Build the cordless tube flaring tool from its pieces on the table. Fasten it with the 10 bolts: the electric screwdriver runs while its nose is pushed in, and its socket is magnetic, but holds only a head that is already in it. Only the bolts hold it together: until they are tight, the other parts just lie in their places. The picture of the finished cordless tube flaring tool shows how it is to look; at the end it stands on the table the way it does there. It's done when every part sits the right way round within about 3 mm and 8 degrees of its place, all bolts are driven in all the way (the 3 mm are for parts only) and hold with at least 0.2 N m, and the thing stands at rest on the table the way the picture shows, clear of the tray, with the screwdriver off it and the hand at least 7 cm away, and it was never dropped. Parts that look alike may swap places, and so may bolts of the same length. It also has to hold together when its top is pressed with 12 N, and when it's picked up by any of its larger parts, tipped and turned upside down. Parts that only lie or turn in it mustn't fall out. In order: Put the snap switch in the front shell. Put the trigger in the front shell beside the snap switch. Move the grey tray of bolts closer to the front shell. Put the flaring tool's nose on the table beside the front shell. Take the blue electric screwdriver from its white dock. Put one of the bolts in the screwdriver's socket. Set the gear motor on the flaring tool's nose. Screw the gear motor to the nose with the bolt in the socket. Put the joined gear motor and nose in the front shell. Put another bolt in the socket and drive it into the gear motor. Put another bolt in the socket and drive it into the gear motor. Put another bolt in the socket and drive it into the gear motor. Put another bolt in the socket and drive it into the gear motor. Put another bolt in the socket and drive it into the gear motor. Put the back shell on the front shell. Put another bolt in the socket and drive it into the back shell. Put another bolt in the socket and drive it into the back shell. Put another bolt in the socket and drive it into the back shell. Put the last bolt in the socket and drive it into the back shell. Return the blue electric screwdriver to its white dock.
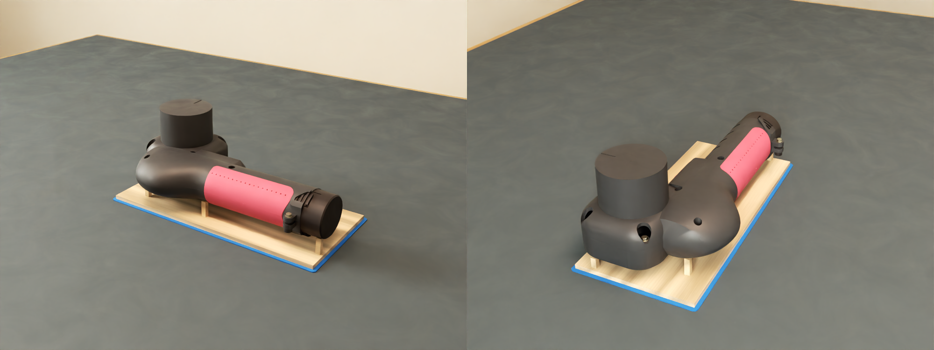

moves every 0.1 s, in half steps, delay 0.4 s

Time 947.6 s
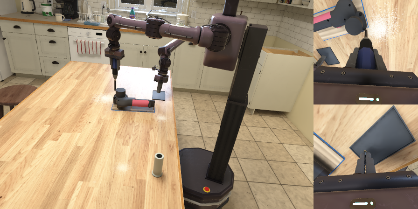C529 R518671603487598483558522579002e569576668 L446622579503599512406499535032e505548529

R472482489484450560500 L584498493516594499500e507476460
R472482491485454562500 L583498497518594501500
R474482492487458565500 L583498497519594503500
R474482492490462569500 L581496498521592502500
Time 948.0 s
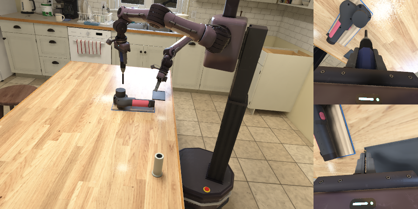C529 R512668601468584456509549587002e581576679 L461613579511599513443495582032e506533519

R474482492492468570500 L575502497523582502500
R474480492495472572500 L560508497521570502500
R474478492497478574500 L536518498513544502500
R474480490497484572500 L514526500
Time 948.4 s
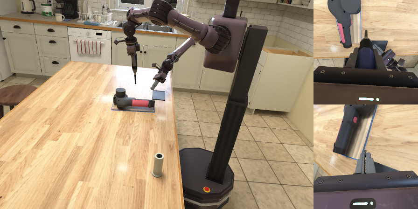C529 R506664599452559435456548576002e589579682 L479613578520597516511482598032e508528508

R469490475497490553500 L502518502
R464498458499496531500 L500504500500500500500
R470502457500500512500
R480504467
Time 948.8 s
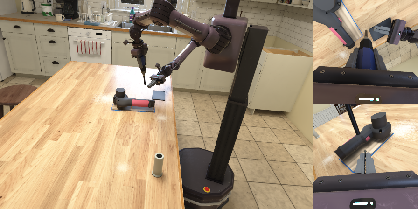C529 R500659597442527423423516562002e590587679 L489617578526595517551472581032e509527503

R491500483500500500500
R499498496
hold
hold
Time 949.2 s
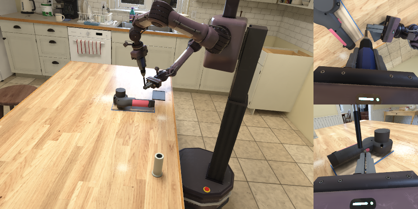C529 R493659589441514421420500560002e585596671 L489619578526595517551472581032e508529503

hold
hold
hold
hold
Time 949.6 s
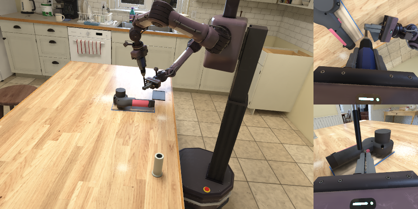C529 R492659588441514420420500560002e584596669 L489619578526595517551472581032e508529503

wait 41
L500496500
L492498503500500498500
L487500504498500498500
L491504504
L496504503
L500504500
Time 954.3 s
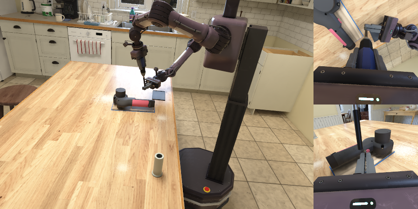C529 R492659588441514420420500560002e584596669 L489619578526595517551471581032e508529503

L502502500
hold
L504500501
L506500501
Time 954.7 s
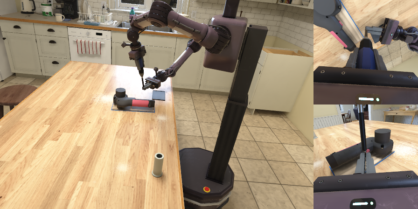C529 R492660588441514420420500560002e584596669 L486620579527595516551472581032e508529506

hold
L504500501
L504500501
L506500501
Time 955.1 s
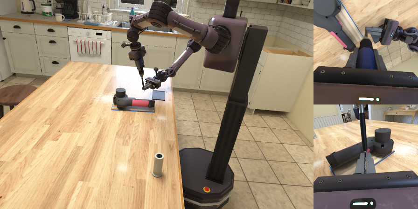C529 R492660588441514420420500560002e584596669 L486620580527595516551472581032e507530507

L508500501
L507500503
L509500506498500500500
L515498516491500506500
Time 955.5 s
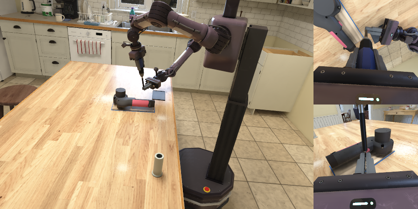C529 R492660588441514420420500560002e584596669 L487620580527595516551472581032e507530507

L520494523483488509500
L521496525479460508500
L521498525477438506500
L520500523479428508500
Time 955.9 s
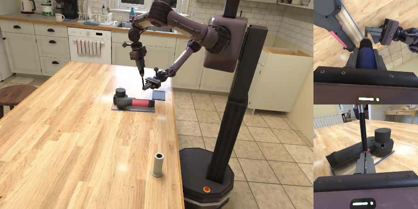C529 R492660588441514420420500559002e584596669 L487620581525596514551475582032e507529508

L519500517483426509500e504498532
Re491498495 L512500510492428503500e502496512
L505500505498428500500
L500502500500428500500
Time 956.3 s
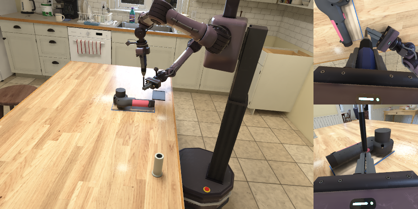C529 R492660588441514420420500560001e584596669 L491619586516599503522493597032e508528516

L500502498502428500500
L500502498502426500500
L502502500502428500500
L502500500500428500500e498508488
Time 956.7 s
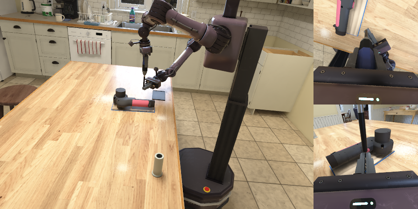C529 R492660588441514420420500559001e583596669 L493619589511599504467500595032e508529518

L502500500500428500500e503494493
L502500500502428500500
L500500500502444500500
L500502500500482498500
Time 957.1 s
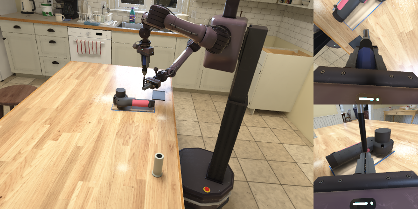C529 R492660588441514420420500559001e583596669 L493619589507599510423499564032e506533512

L502502500500508498500
L504502499500510500500
hold
hold
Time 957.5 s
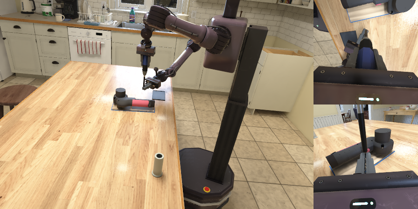C529 R492660588441514420420500559002e583596669 L492619589502599512403499524032e506534510

hold
hold
hold
hold
hold
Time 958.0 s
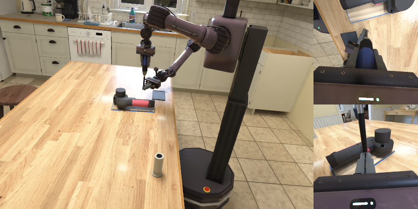C529 R492660588441514420420500559002e583596669 L492619589503599512404499528032e506534510

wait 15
L502498500
L502494500500504500500e501494506
L504496497502528500500
L506498497502556500500
L506500497500566500500
L506500497500568500500e505484526
L506500497500568500500
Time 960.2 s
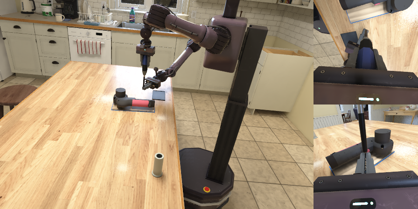C529 R492659588441514420420500560001e583596669 L492619589503599512405499532032e506533511

L506500499500568500500
L504500499500566500500
L502500498500566500500e508482535
L502500498500568500500
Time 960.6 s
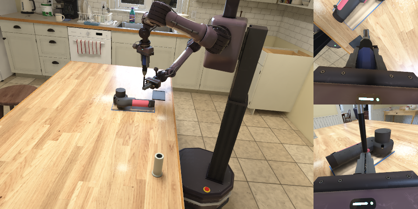C529 R492660588441514420420500560002e583596669 L493619589509599509433499574032e507530513

L503500495500568500500
L503500495500568500500
L503498495500568500500
L504498497500568500500
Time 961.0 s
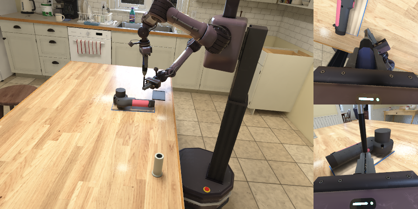C529 R492660588441514420420500560001e583596669 L493619589512599504478499598032e509526518

L504498497500560500500e514482532
L504498497500528500500
L504498497500496500500
L502498498500488498500
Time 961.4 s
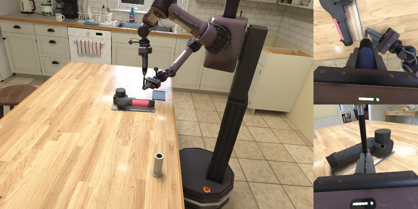C529 R492659588441514420420500560001e583596669 L493619588512599497531499595032e511522524

hold
hold
hold
hold
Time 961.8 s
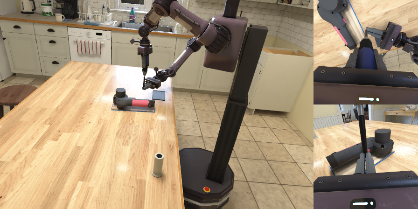C529 R492659588441514420420500559002e583596669 L493620588511599495545499589032e512520526

hold
hold
hold
hold
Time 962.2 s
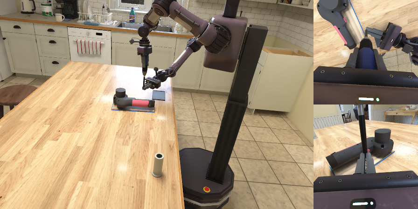C529 R492659588441514420420500559002e583596669 L493620588511599495544499590032e512520526

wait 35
R502498498500500500515
R502498498500500500508
hold
hold
hold
hold
L502494498
L504484497
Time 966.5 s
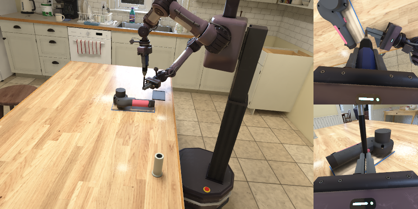C529 R492659588441514420420500559008e583596669 L493620588512599495544499590032e512520526

L504474497
L502470498
L502472498
L502482498
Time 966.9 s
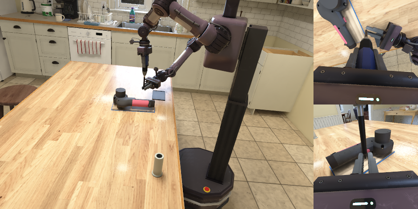C529 R492659588441514420420500559010e583596669 L493620588512599495544499590032e512520526

hold
hold
R502498500
hold
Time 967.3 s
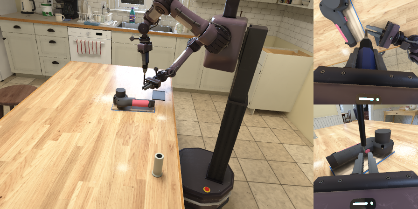C529 R492659588441514420420500559010e583596669 L493614588512599495544499590032e513517525

hold
hold
hold
hold
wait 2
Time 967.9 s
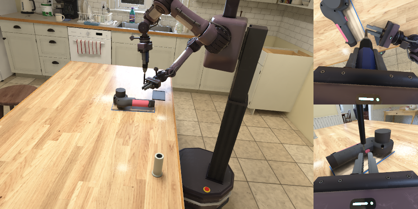C529 R492659588441514420420500559010e583596669 L493614588512599495544499590032e514517525

hold
hold
hold
hold
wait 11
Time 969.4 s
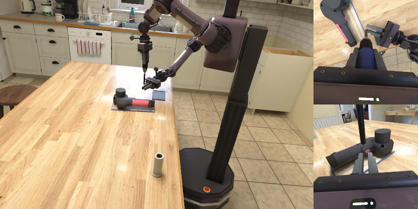C529 R492659588441514420420500559010e583596669 L493614588512599495544499590032e514517525

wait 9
R505498503 L497492494500498500500
R512496510 L486486488500496502500
R515496516 L468476479500492502500
R515494518 L450468468500486500500
R510494512 L436472459500482500500
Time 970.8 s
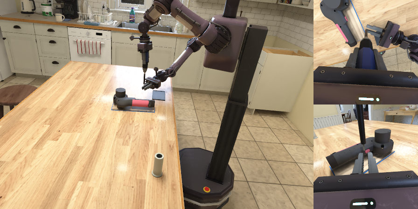C529 R492659588441514420420500559010e583596669 L493614588512599495544499590032e514517525

R505498503 L426482452500480502500
L420490451500478502500
L420496449500478500500
L422500449500478500500
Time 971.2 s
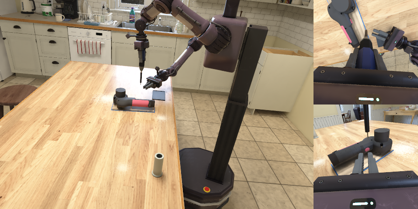C529 R494659592441514420420500560010e585594672 L486610584512599496538499592032e514516523

L422504451500478502500
L427516454498480502500
L435534457498482502500
L454546470500486502500
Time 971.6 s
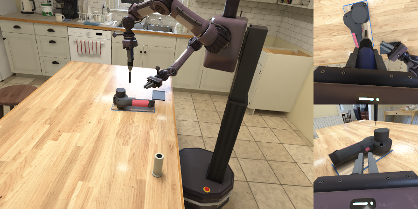C529 R495659592441514420420500559010e586594672 L468608573512599498522499597032e513518522

L475552484500490500500
L495546497
L507536503
L511522502e493530505
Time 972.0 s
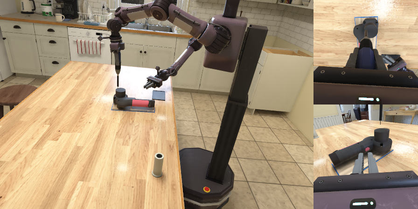C529 R495659592441514420420500559010e586594672 L451612563512599499507500600032e510526526

hold
hold
hold
hold
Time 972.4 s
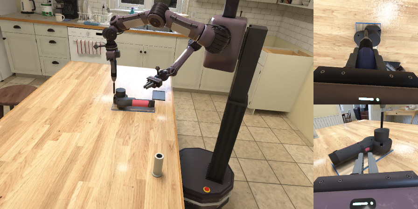C529 R495659592441514420420500559010e586594672 L447623561512599500502500600032e507533527

hold
hold
hold
hold
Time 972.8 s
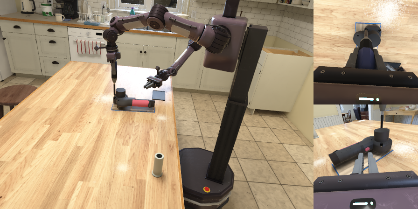C529 R495659592441514420420500559010e586594672 L448624561512599500502500600032e506535527

hold
hold
hold
hold
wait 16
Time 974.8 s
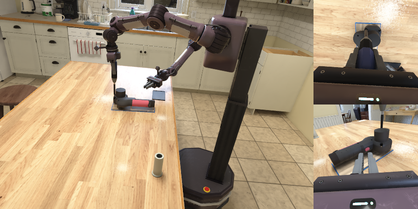C529 R495659592441514420420500559010e586594672 L448624561512599500502500600032e506535527

hold
hold
hold
hold
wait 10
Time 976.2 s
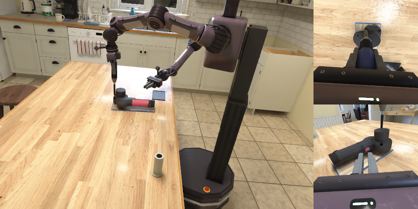C529 R495659592441514420420500559010e586594672 L448624561512599500502500600032e506535527

L506504499
L506514499
L506520499
L506516499
L504508499
L504500497e498520511
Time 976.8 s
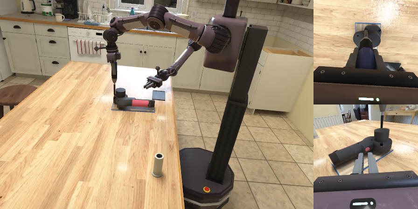C529 R495659592441514420420500559010e586594672 L448626562512599500502500600032e506536527

hold
L505498495
L505498495
L508496497
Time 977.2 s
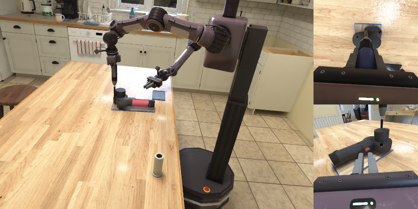C529 R495659592441514420420500559010e586594672 L448629562512599500502500600032e506538527

L508496501
L507496503
L504496501
L500496500
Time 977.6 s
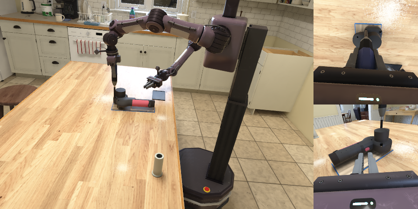C529 R495659592441514420420500559010e586594672 L448629561512599500502500600032e506539526

L500496498
L501496494
L507498493
L509498494
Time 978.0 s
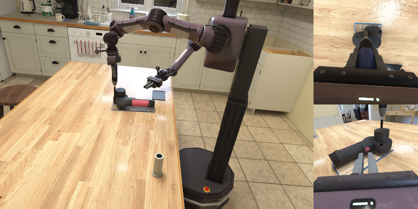C529 R495659592441514420420500559010e586594672 L448629562512599500502500600032e506539527

L510496498
L508496501
L507496503
L505496503
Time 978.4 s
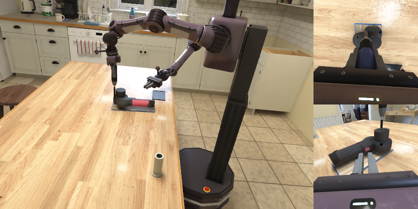C529 R495659592441514420420500559010e586594672 L448630561512599500502500600032e506540527

L502496500
L501496496
hold
L505498495
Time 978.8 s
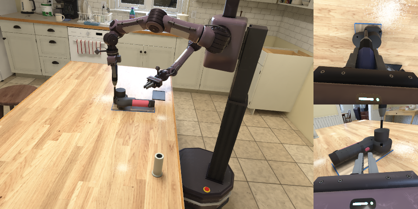C529 R495659592441514420420500559010e586594672 L448629562512599500502500600032e506539526

hold
L506500497
hold
hold
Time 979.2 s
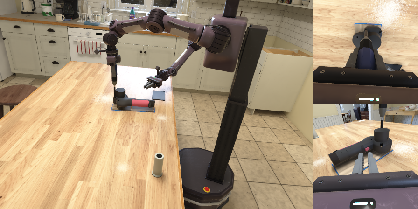C529 R495659592441514420420500559010e586594672 L448629562513599500502500600032e506540527

hold
hold
hold
hold
